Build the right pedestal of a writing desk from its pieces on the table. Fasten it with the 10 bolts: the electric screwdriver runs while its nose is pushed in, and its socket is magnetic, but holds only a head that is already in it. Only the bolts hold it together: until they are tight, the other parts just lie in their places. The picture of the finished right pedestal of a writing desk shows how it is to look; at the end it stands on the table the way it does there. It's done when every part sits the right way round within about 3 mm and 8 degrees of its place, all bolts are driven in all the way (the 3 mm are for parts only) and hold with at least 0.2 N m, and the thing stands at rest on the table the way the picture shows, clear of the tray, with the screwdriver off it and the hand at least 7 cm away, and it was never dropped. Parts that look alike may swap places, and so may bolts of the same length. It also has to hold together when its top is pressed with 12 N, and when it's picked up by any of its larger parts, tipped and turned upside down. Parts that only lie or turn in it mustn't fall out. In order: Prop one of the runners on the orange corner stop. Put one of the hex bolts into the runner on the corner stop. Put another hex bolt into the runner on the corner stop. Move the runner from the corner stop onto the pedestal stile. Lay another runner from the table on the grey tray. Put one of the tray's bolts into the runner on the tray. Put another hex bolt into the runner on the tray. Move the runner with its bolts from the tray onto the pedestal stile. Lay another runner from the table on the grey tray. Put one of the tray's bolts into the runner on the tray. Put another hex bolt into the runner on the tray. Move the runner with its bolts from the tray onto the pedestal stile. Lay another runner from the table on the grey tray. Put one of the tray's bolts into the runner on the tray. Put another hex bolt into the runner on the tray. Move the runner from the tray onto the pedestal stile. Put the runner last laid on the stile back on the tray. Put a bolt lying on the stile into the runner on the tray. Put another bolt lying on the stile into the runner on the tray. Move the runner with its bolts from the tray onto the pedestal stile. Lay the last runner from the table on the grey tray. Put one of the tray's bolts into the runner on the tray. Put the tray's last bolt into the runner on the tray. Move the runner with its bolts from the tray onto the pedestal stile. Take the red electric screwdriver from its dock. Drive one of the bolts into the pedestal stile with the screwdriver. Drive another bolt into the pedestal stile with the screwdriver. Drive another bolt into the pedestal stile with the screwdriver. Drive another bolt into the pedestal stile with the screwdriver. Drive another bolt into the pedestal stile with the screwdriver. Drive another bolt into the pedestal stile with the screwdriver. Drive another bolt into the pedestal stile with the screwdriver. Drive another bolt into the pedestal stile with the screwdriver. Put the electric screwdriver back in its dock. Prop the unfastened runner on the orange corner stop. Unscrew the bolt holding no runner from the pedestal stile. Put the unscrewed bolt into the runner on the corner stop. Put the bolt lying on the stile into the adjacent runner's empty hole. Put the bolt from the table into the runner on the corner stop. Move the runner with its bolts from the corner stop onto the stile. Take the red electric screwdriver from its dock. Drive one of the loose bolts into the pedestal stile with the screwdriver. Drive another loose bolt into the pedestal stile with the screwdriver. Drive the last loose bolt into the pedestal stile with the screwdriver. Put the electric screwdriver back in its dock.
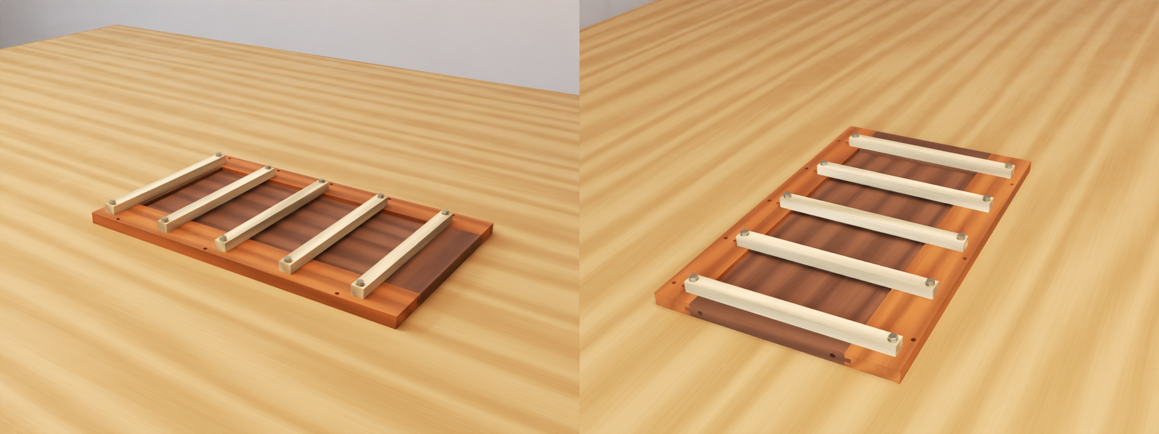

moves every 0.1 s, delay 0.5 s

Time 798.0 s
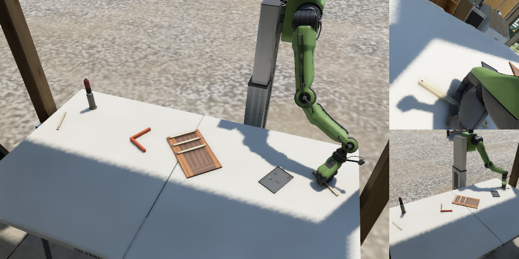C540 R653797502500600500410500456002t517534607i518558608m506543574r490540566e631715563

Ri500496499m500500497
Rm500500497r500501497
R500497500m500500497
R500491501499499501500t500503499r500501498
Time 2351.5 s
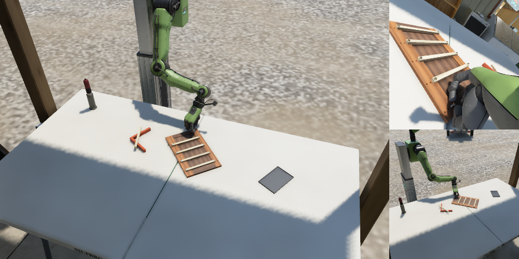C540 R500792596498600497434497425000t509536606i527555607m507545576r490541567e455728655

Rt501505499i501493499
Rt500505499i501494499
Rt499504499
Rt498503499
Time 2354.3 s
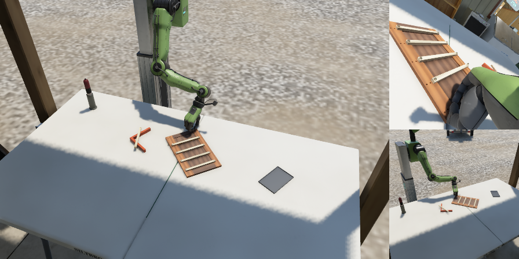C540 R500792596498600497434496425000t518537606i519554608m507545576r490541567e455727655

Ri501497498
hold
Rt498498500i502502500
Rt497496500i504504500
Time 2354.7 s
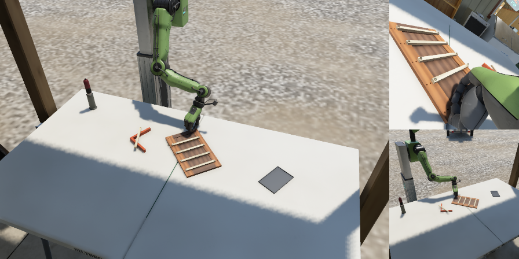C540 R500792596498600497434496425000t515538606i521553608m507545576r490541567e455727655

Ri503504500
Rt501497500i499504500
Rt505497500i495503500
Rt507498500i493502500
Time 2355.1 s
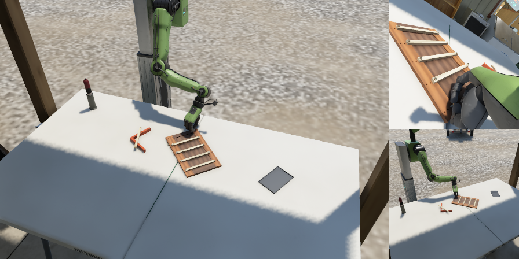C540 R500792596498600497434497425000t513539605i523552607m507545576r490541567e455727655

Rt506499500
Rt503501500i498498500
Rt501503500i500495500
Rt500505499i500493499
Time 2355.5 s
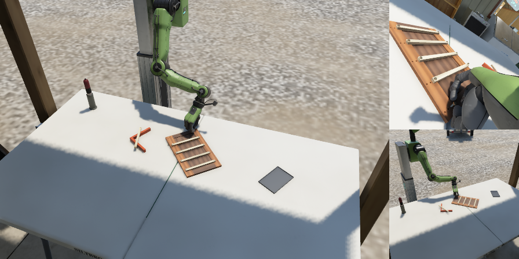C540 R500792596498600497434497425001t513535605i523558607m507545576r490541567e455728655

Ri501494499
hold
hold
Rt499503500
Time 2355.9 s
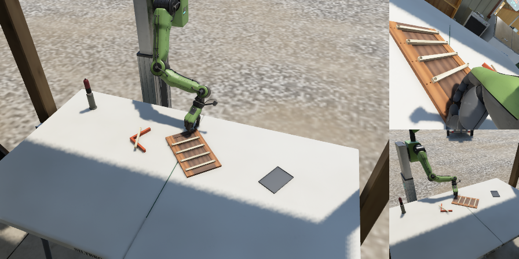C540 R500792596498600497434497425002t518535605i519557607m507545576r490541567e455728655

hold
hold
hold
hold
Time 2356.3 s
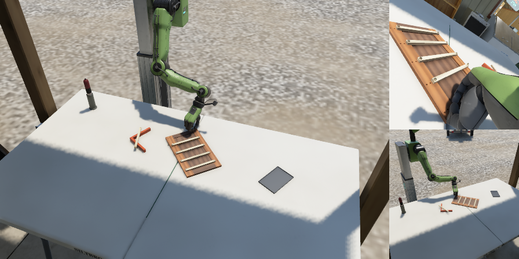C540 R500792596498600497434496425000t518537605i519553608m507545576r490541567e455727655

hold
Rt499498500i500501500
Rt499497500i501504500
Rt499496500i501505500
Rt500497500
Rt501498500i499502500
Rt502499500i498501500
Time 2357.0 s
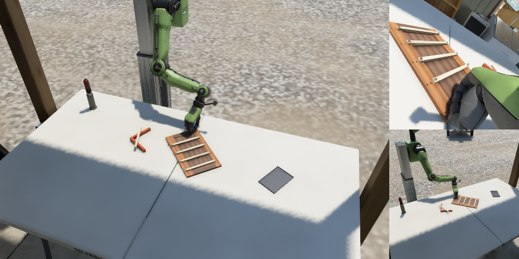C540 R500792596498600497434497425000t517538605i519554608m507545576r490541567e455727655

hold
Rt501501500i499498500
Rt500503500i500495499
Rt501505500i501493499
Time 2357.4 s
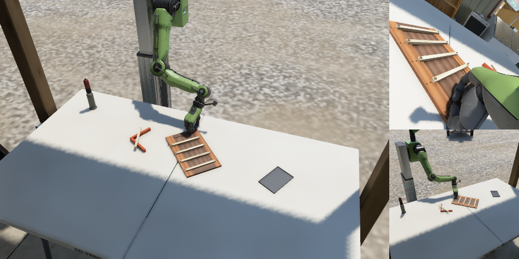C540 R500792596498600497434497425003t517534605i520558608m507545576r490541567e455728655

Rt500505499i501494499
hold
hold
hold
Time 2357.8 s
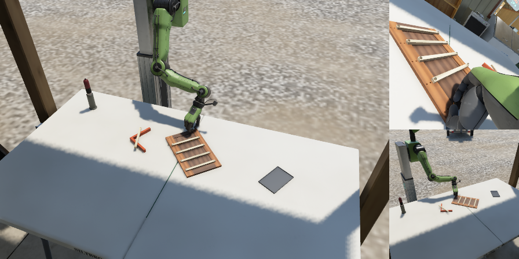C540 R500792596498600497434497425001t518535605i519557608m507545576r490541567e455728655

hold
hold
hold
Rt499502500
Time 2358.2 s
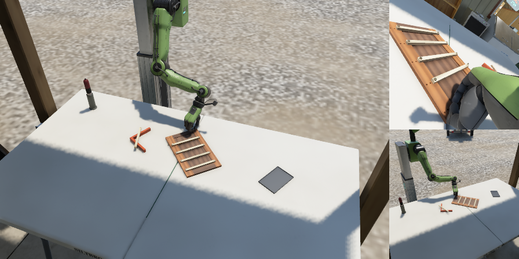C540 R500792596498600497434496425000t518537605i519554608m507545576r490541567e455727655

hold
Rt500502500
Rt501499499i500500499
Rt501497500i500504500
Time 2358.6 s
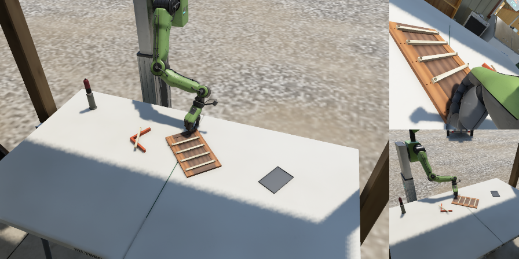C540 R500792596498600497434497425000t518538605i519553608m507545576r490541567e455727655

Rt500496500i500506500
hold
hold
hold
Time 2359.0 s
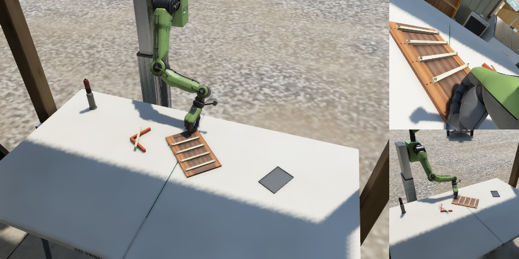C540 R500792596498600497434497425000t518538605i519553607m507545576r490541567e455727655

hold
hold
Ri499501500m500499499r500499499
Rt500499501i499502500
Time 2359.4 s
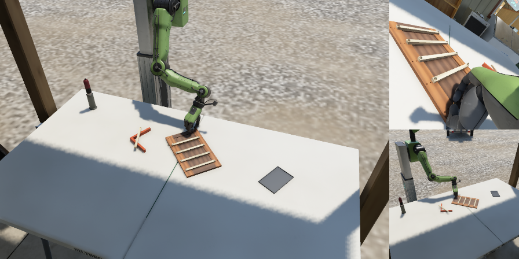C540 R500792596498600497434497425003t518534605i519559607m507545576r490541567e455728655

hold
hold
hold
hold
hold
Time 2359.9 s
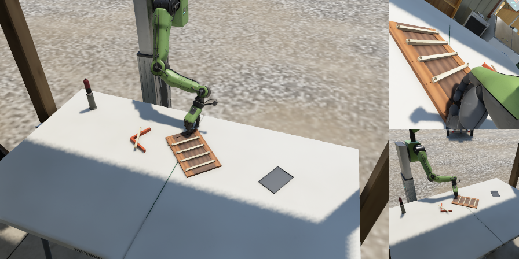C540 R500792596498600497434497425004t518533606i518560607m507544575r490540566e455728655

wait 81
Rt500505500i500496500
hold
Ri501496500
Rt500497500i501495500
hold
Ri500496500
Rt500501499i500499499m499500499r500500499
Rt500503499m500500497r500500497
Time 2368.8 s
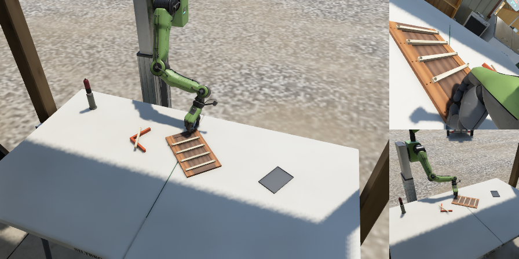C540 R500792596498600497434497425000t518537607i518558608m507544575r490540566e455728655

Rt500503499i500499499
Rm500500497r500500497
Rm500500497r500501498
Rm500500497r500501498
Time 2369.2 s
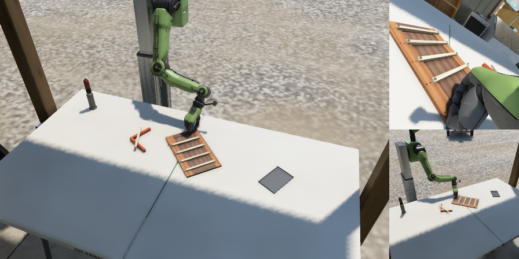C540 R499792596498600497434497425000t518534606i519554608m507544574r490540566e455727655

Rr500501498
Rt500501500
hold
hold
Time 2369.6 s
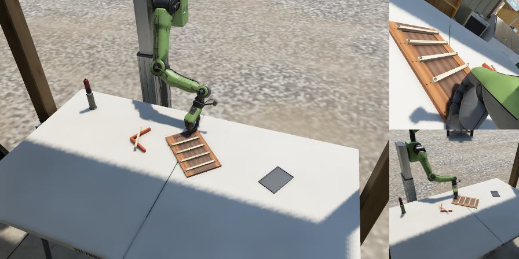C540 R500792596498600497434497425000t518536606i519554607m507544571r490540563e455727655

Ri500498499
hold
hold
hold
hold
hold
Ri500498500
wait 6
Rt500502499m500500501r500500501
Rt500499500i500503500m500500502r500500502
Rt500497500i500505500m500500503r500500503
Rm500500503
Rt501498500m500500503r500500502
Rr500500502
Rm500501502
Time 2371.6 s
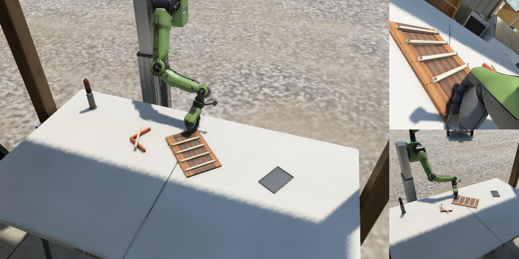C540 R500792596498600497434497425000t518536606i519555608m507544570r490541561e455728655

Rt501501500i500498500r500500502
Rt500503499i500495499
Rt500505499i500493499m500500501
Rt499505499i501494499
hold
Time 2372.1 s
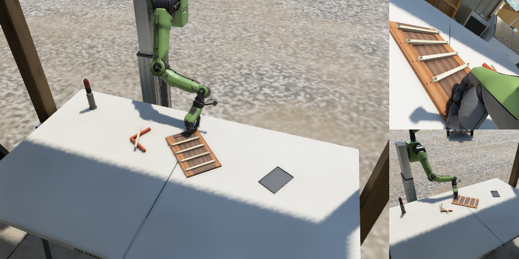C540 R500792596498600497434497425003t518534606i519559608m507544574r490541565e455728655

Rr500500501
Rt498503499m500500501
Ri502497499
Rt497503499
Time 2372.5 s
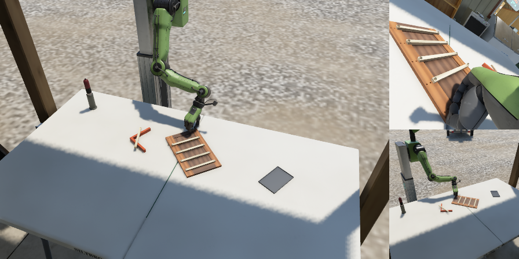C540 R500792596498600497434497425000t518537605i519554607m507544575r490541566e455727655

Ri502496499
Rt498504500i501496499
Ri501496499
Rt498500501i502500500
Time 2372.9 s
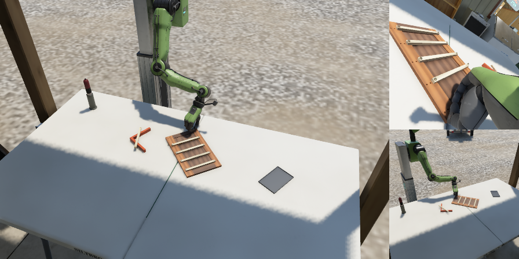C540 R500792596498600497434497425000t516538605i520553607m507544576r490541567e455727655

Rt497497501i503502500
Rt495496500i503504500
Rt498496500i502504500
Rt502497500i498504500
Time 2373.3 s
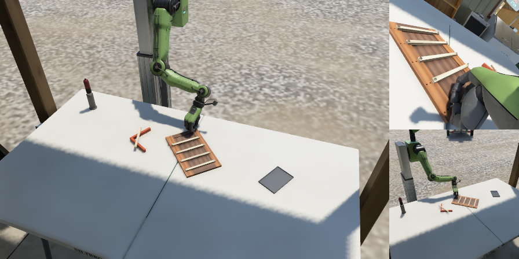C540 R500792596498600497434496425000t513540605i523552608m507544576r490541567e455727655

Rt507497500i494504500
Rt508498500i492503500
Rt507499500i495500500
Rt503501500i498497500
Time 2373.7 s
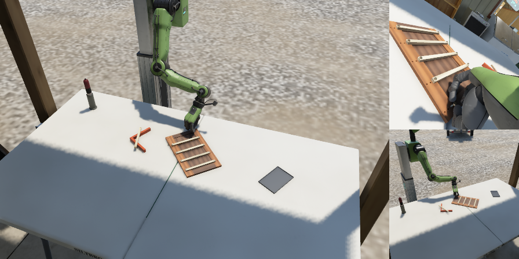C540 R500792596498600497434497425000t509536606i527555608m507544576r490541567e455728655

Rt501504499i500494499
Rt500506499i501494499
Rt499505499
Ri501496499
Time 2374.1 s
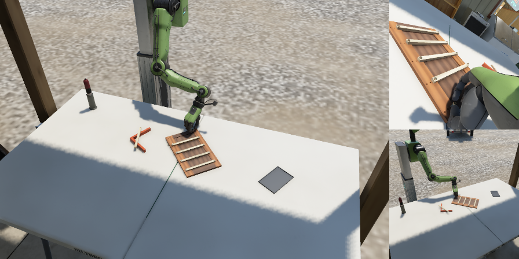C540 R500792596498600497434497425003t517534606i519559608m507544576r490541567e455728655

Rt499503499
Rt498503499i501497498
Ri502496498
Rt497503499
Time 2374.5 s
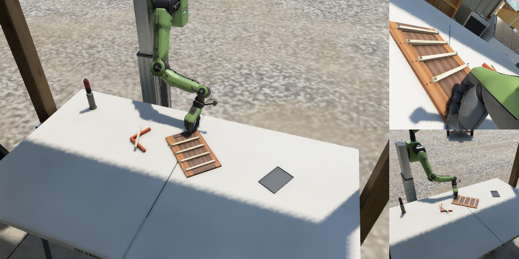C540 R500792596498600497434497425000t518537606i519554608m507544576r490541567e455727655

Rt498504499i502496499
Rt498504499
hold
Rt497499500i502501500
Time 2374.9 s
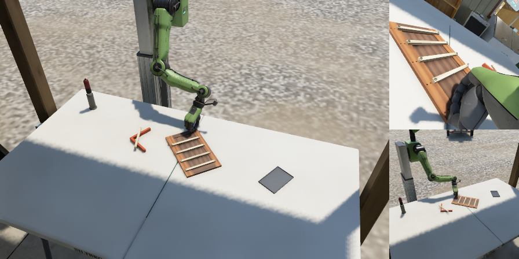C540 R500792596498600497434497425000t517538606i520553607m507544576r490541567e455727655

Rt496496500i504503500
Rt496496501i503504501
Rt500497500i500504500
Rt505497500i496504500
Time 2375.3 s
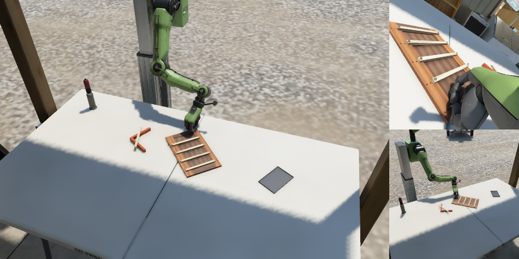C540 R500792596498600497434497425000t513539605i523552607m507544576r490541567e455727655

Rt508497500i493504500
Rt508498500i494502500
Rt504501500i496499500
Rt502503500i499495499
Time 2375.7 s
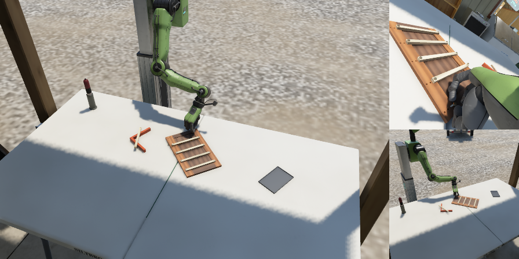C540 R499792596498600497434497425000t509536606i526555608m507544576r490541567e455728655

Rt500505499i500493499
Rt500505499i501494499
Rt499504499
hold
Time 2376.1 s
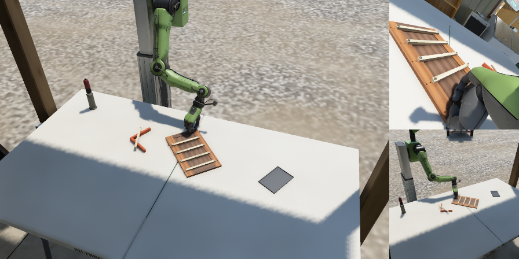C540 R499792596498600497434497425003t518534605i519558608m507544576r490541567e455728655

Rt498503499i501497499
Rt498503499i502497498
Rt497503500i502497499
Rt498503500i502496499
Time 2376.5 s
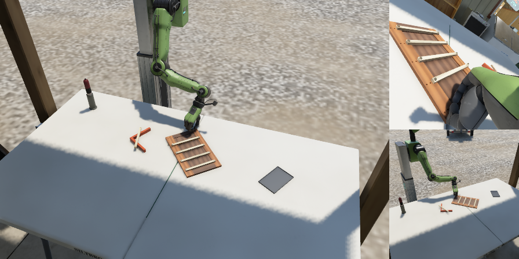C540 R500792596498600497434497425000t518537605i519554607m507544576r490541567e455727655

Rt498504499
Rt499504499i501496499
Rt498500501i502500500
Rt496497501i503502500
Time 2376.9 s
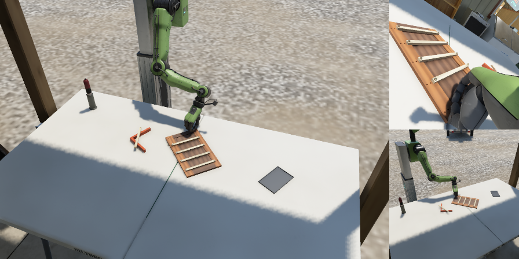C540 R500792596498600497434497425000t515538605i521553607m507544576r490541567e455727655

Rt496496501i503504500
R500500500t499496500i502504500
Rt504497500i498504500
Rt508497500i494504500
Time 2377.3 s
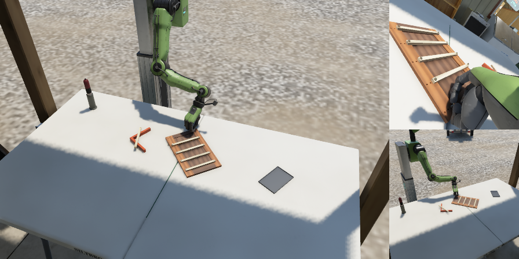C540 R500792596498600497434497425000t512540605i524551608m507544576r490541567e455727655

Rt508498500i492503500
Ri495500500
Rt502502499i498496499
Rt500505499i500494499
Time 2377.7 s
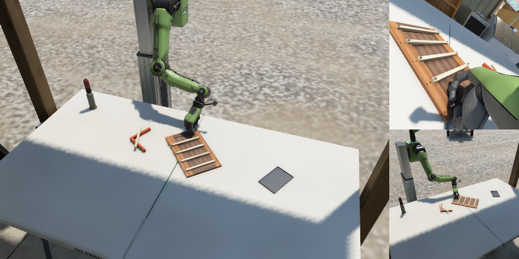C540 R500792596498600497434497425000t511535606i526556608m507544576r490541567e455728655

Rt500506499i501494499
Ri501495499
Rt499503499
hold
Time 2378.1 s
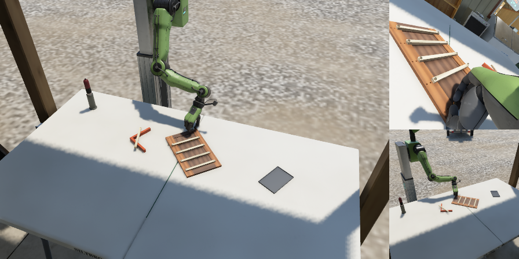C540 R500792596498600497434497425002t518534606i519557607m507544576r490541567e455728655

Rt498503499i502496499
Rt497503499
hold
Rt497504499i501496498
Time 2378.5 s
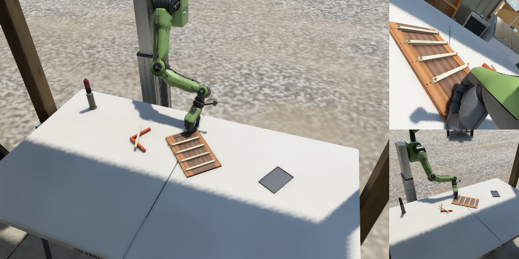C540 R500792596498600497434497425000t518538606i519554608m507544576r490541567e455727655

Ri501496498
hold
Rt498498501i503501500
Rt496496501i504504500
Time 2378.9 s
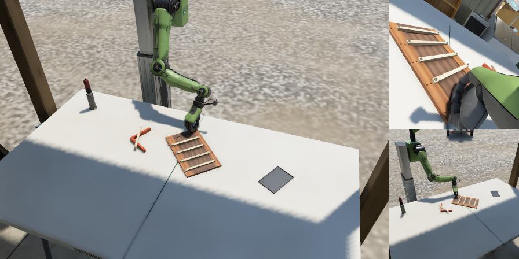C540 R500792596498600497434497425000t515538605i521553608m507544576r490541567e455727655

Rt497495501
Rt501496500i499504500
Rt506497500i495504500
Rt508498500i492503500
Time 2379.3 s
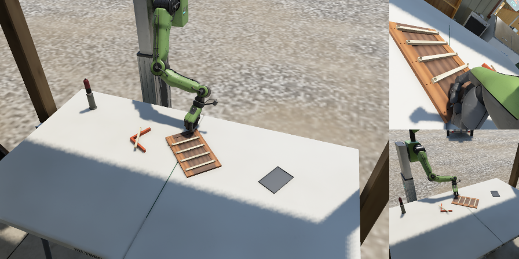C540 R500792596498600497434496425000t512540605i523552607m507544576r490541567e455727655

Rt507499500i494501500
Rt504501500i497498500
Rt502503499i500495499
Rt500505499i501493499
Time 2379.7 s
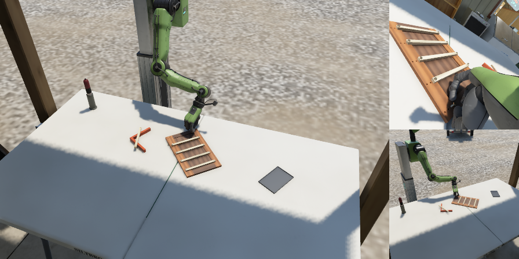C540 R500792596498600497434497425000t510535605i525556607m507544576r490541567e455728655

hold
Rt499503500
Rt499503500
Rt498503499i502497498
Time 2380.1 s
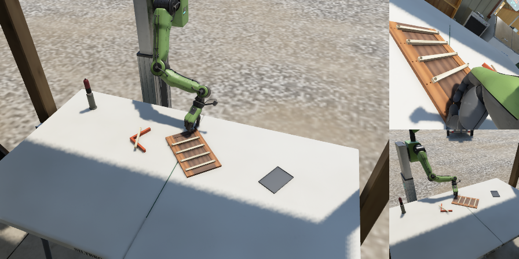C540 R500792596498600497434497425000t519535605i519556607m507544576r490541567e455728655

Rt497503499
Rt497503499i502496499
Rt497503499i501496499
Rt498504499i501496499
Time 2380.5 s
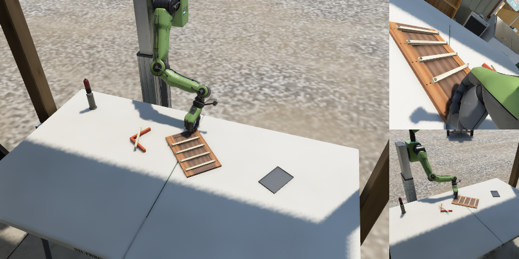C540 R500792596498600497434497425000t518537605i519554608m507544576r490541567e455727655

hold
Rt497499501i502501501
Rt496497501i504504501
Rt496496501
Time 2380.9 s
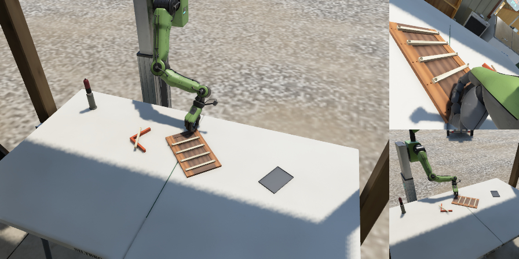C540 R500792596498600497434497425000t514539605i522552607m507544576r490541567e455727655

Rt499496500i501504500
Rt504497500i497504500
Rt508497500i493504500
Rt508498500i493503500
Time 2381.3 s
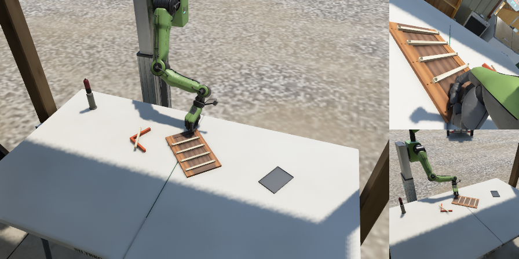C540 R500792596498600497434497425000t511539605i524552608m507544576r490541567e455727655

Rt505500500i496499500
Rt502502499i499496499
Rt501505499i501493499
Rt500505499
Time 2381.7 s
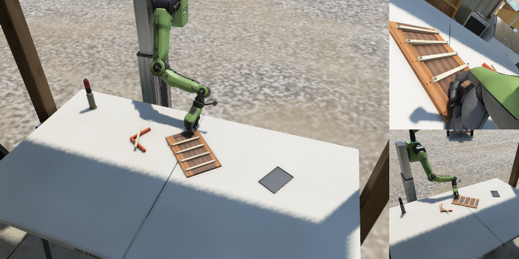C540 R500792596498600497434497425002t513535606i523558608m507544576r490541567e455728655

Rt499504500i500496499
hold
Rt498503499i501496498
Rt498503499i502497499
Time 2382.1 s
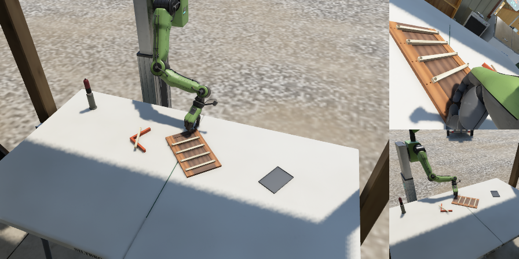C540 R500792596498600497434497425000t518536605i519555607m507544576r490541567e455728655

Rt498503499i503496499
Rt498503499
Rt498504500
Ri501496499
